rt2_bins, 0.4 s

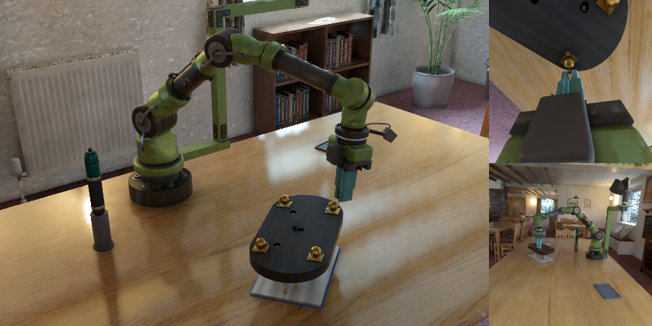R 490 191 138, -2 -8 -100, -99 17 0, 6. Camera 1268 -612 718, -74 52 -42, 58 81 -2

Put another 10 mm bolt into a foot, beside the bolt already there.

0 128 127 121 128 128 128 255
